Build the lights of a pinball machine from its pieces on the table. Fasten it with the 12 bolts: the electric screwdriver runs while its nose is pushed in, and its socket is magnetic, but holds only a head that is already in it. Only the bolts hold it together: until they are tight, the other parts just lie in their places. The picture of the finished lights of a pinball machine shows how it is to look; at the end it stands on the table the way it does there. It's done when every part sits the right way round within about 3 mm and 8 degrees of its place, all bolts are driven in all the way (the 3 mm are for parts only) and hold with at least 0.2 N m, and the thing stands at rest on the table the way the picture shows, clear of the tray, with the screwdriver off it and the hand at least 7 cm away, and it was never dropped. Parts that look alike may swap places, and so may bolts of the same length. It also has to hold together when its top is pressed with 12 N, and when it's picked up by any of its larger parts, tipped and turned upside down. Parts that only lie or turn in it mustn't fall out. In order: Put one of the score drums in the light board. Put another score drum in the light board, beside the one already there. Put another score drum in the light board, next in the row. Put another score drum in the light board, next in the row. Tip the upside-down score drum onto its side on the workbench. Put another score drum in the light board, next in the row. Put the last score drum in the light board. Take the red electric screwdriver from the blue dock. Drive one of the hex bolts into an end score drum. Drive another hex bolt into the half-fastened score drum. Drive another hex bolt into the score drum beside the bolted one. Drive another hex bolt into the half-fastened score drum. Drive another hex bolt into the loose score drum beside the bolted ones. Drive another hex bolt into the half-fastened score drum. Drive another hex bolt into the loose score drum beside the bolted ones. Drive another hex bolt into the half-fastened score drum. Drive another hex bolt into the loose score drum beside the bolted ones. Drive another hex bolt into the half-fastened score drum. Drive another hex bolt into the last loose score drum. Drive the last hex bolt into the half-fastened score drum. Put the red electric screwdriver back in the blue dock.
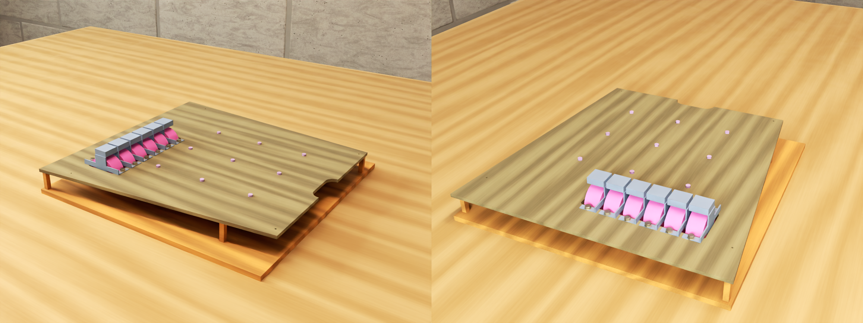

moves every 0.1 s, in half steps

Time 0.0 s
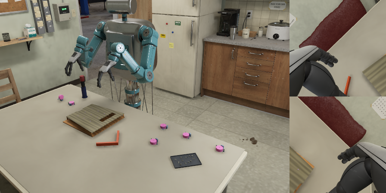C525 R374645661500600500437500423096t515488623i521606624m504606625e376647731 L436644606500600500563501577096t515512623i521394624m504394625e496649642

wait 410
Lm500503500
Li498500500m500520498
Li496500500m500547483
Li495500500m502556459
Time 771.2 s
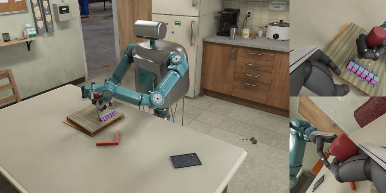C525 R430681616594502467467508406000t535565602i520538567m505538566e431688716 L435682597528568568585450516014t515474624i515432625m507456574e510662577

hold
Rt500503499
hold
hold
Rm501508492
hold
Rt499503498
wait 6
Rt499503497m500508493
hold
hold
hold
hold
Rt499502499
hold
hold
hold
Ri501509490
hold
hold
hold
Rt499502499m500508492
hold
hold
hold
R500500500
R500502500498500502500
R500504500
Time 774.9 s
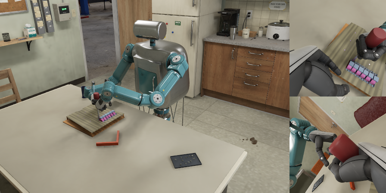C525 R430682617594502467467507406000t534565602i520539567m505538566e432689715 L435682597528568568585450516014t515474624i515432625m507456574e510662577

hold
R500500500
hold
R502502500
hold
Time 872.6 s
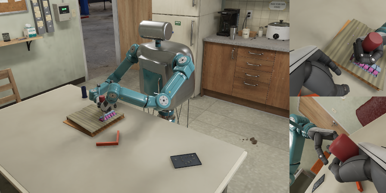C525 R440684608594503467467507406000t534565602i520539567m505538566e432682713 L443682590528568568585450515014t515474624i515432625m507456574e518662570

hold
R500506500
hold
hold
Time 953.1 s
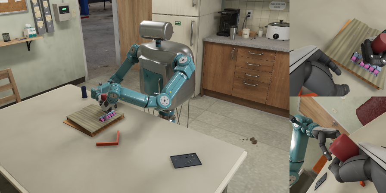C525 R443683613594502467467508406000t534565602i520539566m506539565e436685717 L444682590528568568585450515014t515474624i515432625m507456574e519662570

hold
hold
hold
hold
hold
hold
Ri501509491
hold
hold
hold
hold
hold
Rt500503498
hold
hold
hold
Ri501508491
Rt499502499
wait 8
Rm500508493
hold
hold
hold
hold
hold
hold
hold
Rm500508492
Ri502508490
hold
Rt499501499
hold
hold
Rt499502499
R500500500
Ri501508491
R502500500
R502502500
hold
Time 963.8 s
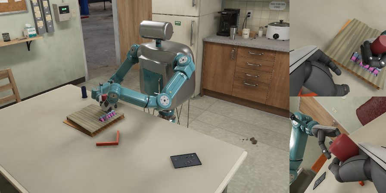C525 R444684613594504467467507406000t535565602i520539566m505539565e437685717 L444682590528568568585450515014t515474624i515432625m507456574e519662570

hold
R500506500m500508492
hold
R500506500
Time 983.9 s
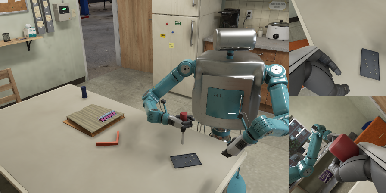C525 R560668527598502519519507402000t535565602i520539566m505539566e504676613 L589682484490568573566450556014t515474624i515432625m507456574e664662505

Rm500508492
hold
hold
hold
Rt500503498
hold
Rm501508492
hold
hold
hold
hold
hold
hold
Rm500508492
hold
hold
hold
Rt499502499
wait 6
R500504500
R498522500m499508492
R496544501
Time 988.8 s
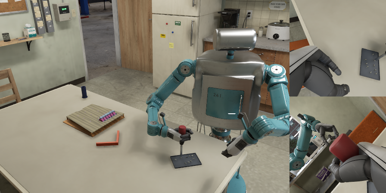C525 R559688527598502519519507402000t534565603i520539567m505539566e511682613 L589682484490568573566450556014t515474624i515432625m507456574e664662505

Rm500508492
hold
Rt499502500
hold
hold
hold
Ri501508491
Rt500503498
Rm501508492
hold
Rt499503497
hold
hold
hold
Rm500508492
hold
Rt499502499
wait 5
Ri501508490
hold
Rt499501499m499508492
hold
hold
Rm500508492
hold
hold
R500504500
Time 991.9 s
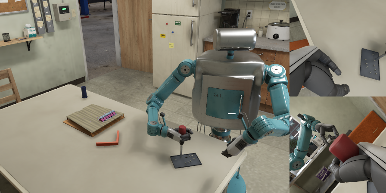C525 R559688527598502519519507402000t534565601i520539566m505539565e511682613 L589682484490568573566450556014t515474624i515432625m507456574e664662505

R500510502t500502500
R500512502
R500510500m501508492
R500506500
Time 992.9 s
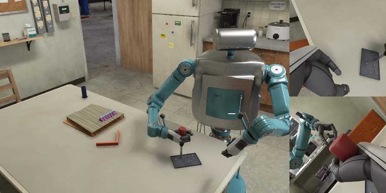C525 R559691527598502518518507402000t535565602i520539566m506539566e512683613 L589682484490568573566450556014t515474624i515432625m507456574e664662505

Rm500508492
hold
Rt499503497
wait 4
Rt499502499
hold
hold
R498500490500508500500
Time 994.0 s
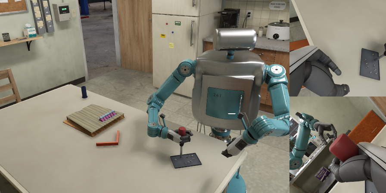C525 R559691527598502518517507402000t534566601i520539566m506539566e512683614 L589682484490568573566450556014t515474624i515432625m507456574e664662505

R496498474500520500500
R494498463500530500500
R493500459500534500500m499508492
R491500459500534502500
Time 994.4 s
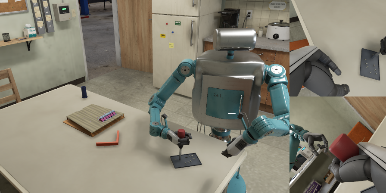C525 R557691518600502496496507400000t534566601i520539566m505539566e514685616 L589682484490568573566450556014t515474624i515432625m507456574e664662505

R489500459500534502500
R487502458498536500500t500502499m500508492e512508508
R487502458498536500500
R485502462500534500500
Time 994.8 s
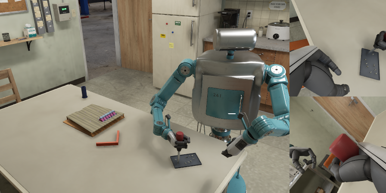C525 R554691508596503471471507405000t535565602i520539566m505539565e517686617 L589682485490568573566450556014t515474624i515432625m507456574e664662505

R486502466500532500500t499502499
R489502473500524500500
R493500481500512500500
R494500487
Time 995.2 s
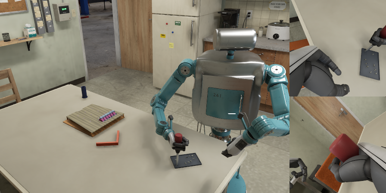C525 R552691503591503458458507410000t535565602i520539566m505539565e517687617 L589682485490568573566450556014t515474624i515432625m507456574e664662505

R494500489m501508492
R497500492
hold
hold
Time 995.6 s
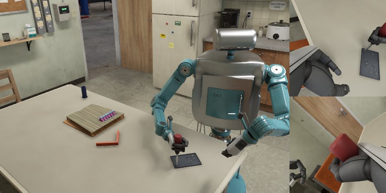C525 R551691501591503458458507410000t535565602i520539566m506539565e517687616 L589682485490568573566450556014t515474624i515432625m507456574e664662505

R500500500498502500500
hold
hold
hold
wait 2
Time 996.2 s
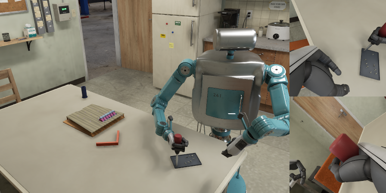C525 R551691501590503457457506410000t535565602i520539566m506539565e518687616 L589682485490568573566450556014t515474624i515432625m507456574e664662505

Rm500508492
hold
hold
hold
hold
Rm499508493
Rt499501499
hold
hold
hold
hold
Rt500502499i502508491m501508492
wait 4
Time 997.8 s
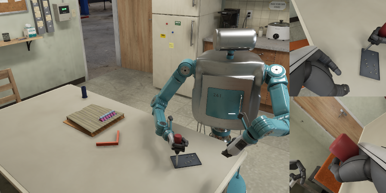C525 R551691501590503457457506410000t535565602i521539566m506539566e518687616 L589682484490568573566450556014t515474624i515432625m507456574e664662505

hold
Ri501508491
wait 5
Rt499503499
Ri500508491
Rm499508492
hold
hold
hold
hold
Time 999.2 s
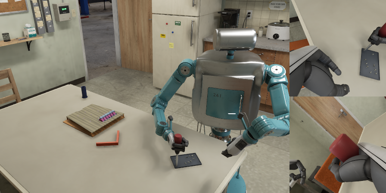C525 R551691501590503457457506410000t535565602i520539566m505539565e518687616 L589682485490568573566450556014t515474624i515432625m507456574e664662505

hold
Ri502508491m501508492
Rt499502498
hold
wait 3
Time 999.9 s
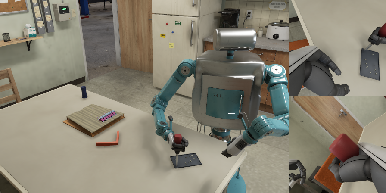C525 R551691501590503457457506410000t534565602i520539566m505539565e518687616 L589682485490568573566450556014t515474624i515432625m507456574e664662505

hold
hold
hold
hold
hold
hold
Ri501508491
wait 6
Rm499508492
hold
hold
hold
hold
R497500496
R497500492m501508493
R494500491
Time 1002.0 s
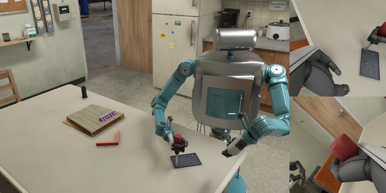C525 R550691500590503457457506410000t534565602i520539566m505539566e518688615 L589682485490568573566450556014t515474624i515432625m507456574e664662505

R495500493
R497500494t500502498
R500500498
R500500502i500508490m500508492
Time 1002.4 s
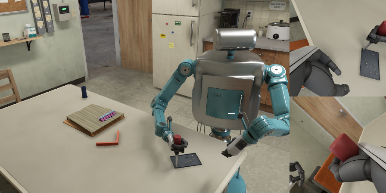C525 R550691500590502457457507410000t535566601i520539566m506539566e518688614 L589682485490568573566450556014t515474624i515432625m507456574e664662505

R501500504
hold
R500498502
R500494502t499502499
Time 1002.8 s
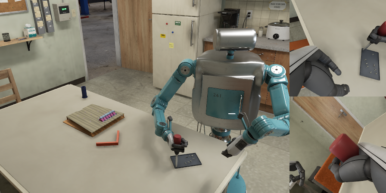C525 R550691500590502457457507410000t535566601i520539566m506539566e518688615 L589682484490568573566450556014t515474624i515432625m507456574e664662505

R502488502500498500500
R512490508497492507500t499502500i501508491m500508492
R523500516491484520500
R528510524488478526500
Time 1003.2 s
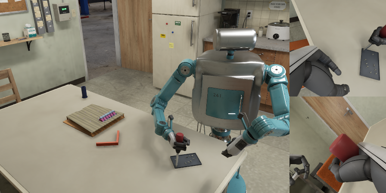C525 R554690503593509464464499407000t534565602i520539566m505539566e517687615 L589682484490568573566450556014t515474624i515432625m507456574e664662505

R529514528488476526500i502508491
R527518530489476528500
R525518530487476529500t500502498
R522520533487476529500
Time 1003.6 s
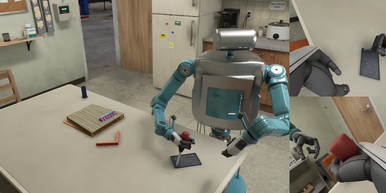C525 R560695510595525479482485403000t535565602i520539566m505539566e517687615 L589682484490568573566450556014t515474624i515432625m507456574e664662505

R520522533489476528500
R518524533489474528500
R518524533487474529500
R516526532487476529500
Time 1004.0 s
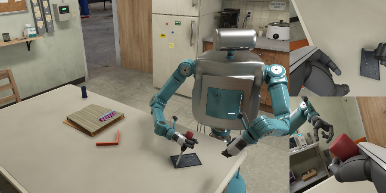C525 R564701518590543493504474403000t535565602i520539566m505539566e516686615 L589682484490568573566450556014t515474624i515432625m507456574e664662505

R514526532488476526500
R509526531488476526500
R505528532489476528500
R501530532487476529500
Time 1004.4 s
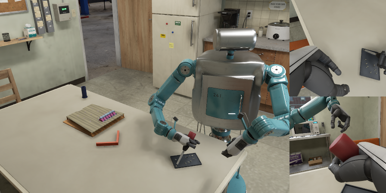C525 R565708525580560503526469409000t535565602i520539566m505539566e514685615 L589682484490568573566450556014t515474624i515432625m507456574e664662505

R499530533487476529500
R497530531489476528500
R493530528489476528500
R490530526487476529500
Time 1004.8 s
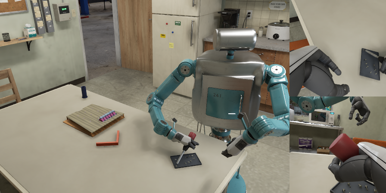C525 R564716531565575510548469418000t535565602i520539566m505539566e511683616 L589682484490568573566450556014t515474624i515432625m507456574e664662505

R492530524487476529500
R491526520490478524500
R490522514493484517500
R491514506495492509500
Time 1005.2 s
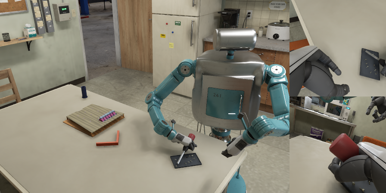C525 R561722535552585512563472428000t535565602i520539566m505539566e509681615 L589682484490568573566450556014t515474624i515432625m507456574e664662505

R494506501
R498502498t499502499i501508490
R500500498500500502500
hold
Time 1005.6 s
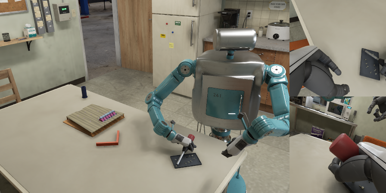C525 R561722535551585512564472428000t535565602i520539566m505539566e509681614 L589682484490568573566450556014t515474624i515432625m507456574e664662505

hold
hold
hold
hold
hold
hold
hold
hold
hold
hold
hold
hold
Ri500508491
hold
hold
hold
Ri501508491
hold
hold
Ri502508491
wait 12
Rt499503498
hold
hold
hold
hold
Rt499502498i501508491
hold
hold
Rt499502499
hold
hold
hold
hold
hold
hold
hold
hold
hold
Rt500502499
hold
hold
Rt499502499
hold
hold
hold
hold
hold
hold
hold
hold
Rm500507491
hold
R498502500498498500500
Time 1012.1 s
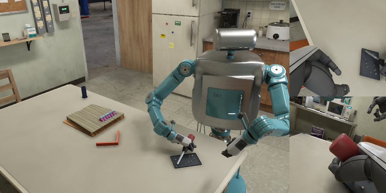C525 R561722535551585512564472428000t535565602i520539566m505538565e509681614 L589682484490568573566450556014t515474624i515432625m507456574e664662505

R496506501
R494506501500496500500
R494506501m500508492
hold
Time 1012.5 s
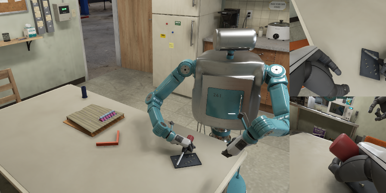C525 R560724535551585513566472430000t535565602i520539566m505538565e510681614 L589682484490568573566450556014t515474624i515432625m507456574e664662505

R498502500
hold
hold
R500500500500498500500
hold
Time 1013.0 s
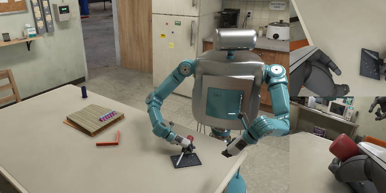C525 R560724535550586513566472431000t535565602i520539566m505538565e510681614 L589682484490568573566450556014t515474624i515432625m507456574e664662505

R500498500
hold
hold
Rm501508493
hold
hold
hold
hold
hold
Rm500508493
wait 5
Rm499508492
hold
hold
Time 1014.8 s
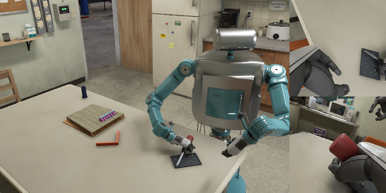C525 R560724535550585513566472431000t534565602i520539566m505539566e510681614 L589682484490568573566450556014t515474624i515432625m507456574e664662505

hold
Rt500503498
R497498496
R497498494m501508492
R497498494
R497498494
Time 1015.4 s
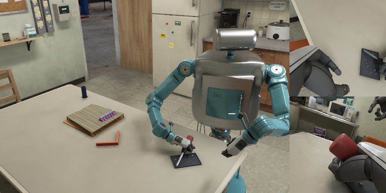C525 R559724535550585513566472431000t535566602i520539566m505539566e510681613 L589682484490568573566450556014t515474624i515432625m507456574e664662505

hold
R497498496t499502499
hold
R500498498
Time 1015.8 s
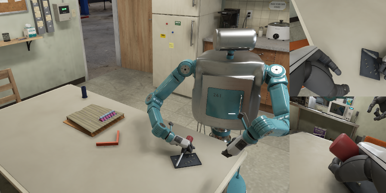C525 R559724534550585513566472431000t535566602i520539566m506539566e510681612 L589682484490568573566450556014t515474624i515432625m507456574e664662505

R500498498
R500496498
hold
R498496500
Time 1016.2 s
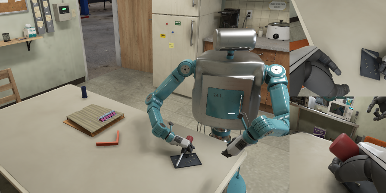C525 R559723534551585514566472431000t535565602i520539566m506539566e510681612 L589682484490568573566450556014t515474624i515432625m507456574e664662505

R498496500
hold
R500500500
hold
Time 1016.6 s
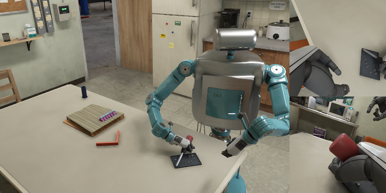C525 R559723534551585514566472431000t535565602i520539566m506539566e510681612 L589682484490568573566450556014t515474624i515432625m507456574e664662505

R500502498
hold
R498500500
R498500500
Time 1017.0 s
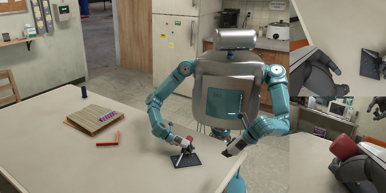C525 R558724534550585513566472431000t535565602i520539566m506539566e510681612 L589682485490568573566450556014t515474624i515432625m507456574e664662505

Rm499508492
hold
hold
hold
hold
Rm500508492
hold
Rm501508492
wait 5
Ri500508490
hold
hold
Rt499501499
hold
Ri501508491
Rt499502499
hold
hold
Ri502508491m500508492
hold
hold
hold
Rt500502499
hold
hold
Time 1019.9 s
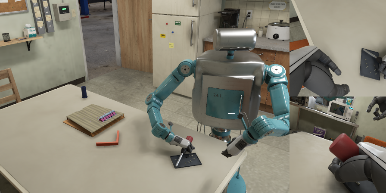C525 R558724534550585513566472431000t535565602i520539566m505539566e510681612 L589682485490568573566450556014t515474624i515432625m507456574e664662505

hold
hold
hold
Rm499508492
hold
Rt499503498i501508491
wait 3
Rm500508493
hold
hold
Rm501508492
R503490504
R505480507
R515464504507502495500
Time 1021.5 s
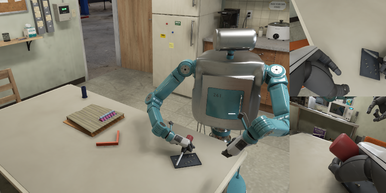C525 R559722534550585513566472431000t535565602i520539566m506539566e509681613 L589682484490568573566450556014t515474624i515432625m507456574e664662505

R524450496514508485500
R528444487519510481500e495496485
R529442479522510476500
R528440473524512476500
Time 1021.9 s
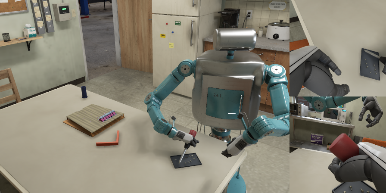C525 R565710532562575520558473423000t535565602i520539566m506539566e508680609 L589682484490568573566450556014t515474624i515432625m507456574e664662505

R526440471524512476500
R522440472522512476500
R519442470522512476500m500508492
R519444466522514476500i500508491
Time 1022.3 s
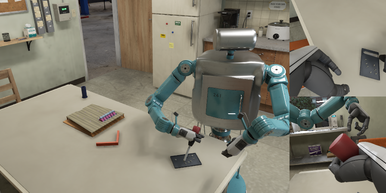C525 R570697526577558526546478414000t535565602i520539566m506539566e510681604 L589682484490568573566450556014t515474624i515432625m507456574e664662505

R519446466524514476500
R516446465524512476500
R514446463522512476500
R512450461522514476500
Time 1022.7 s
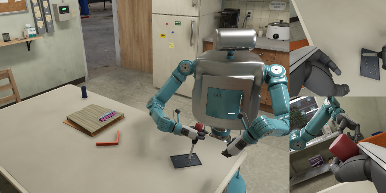C525 R574685518588538527534487407000t534565602i520539566m505539566e512682597 L589682484490568573566450556014t515474624i515432625m507456574e664662505

R509454460522514476500i501508491
R507458458522512476500
R505458459522512476500i502508491
R504460461522512476500
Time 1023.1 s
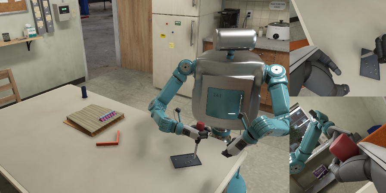C525 R576676511595518524525497403000t534565602i520539566m505539566e514683592 L589682484490568573566450556014t515474624i515432625m507456574e664662505

R502464465521512478500
R502476477514508485500
R501490492507504495500
Rt499502498
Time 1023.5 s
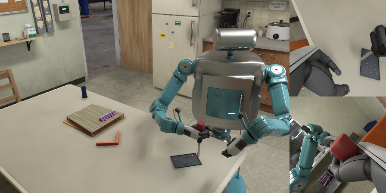C525 R577669504598502519519507402000t535565602i520539566m506539566e515683589 L589682484490568573566450556014t515474624i515432625m507456574e664662505

hold
R500500500498500502500
hold
hold
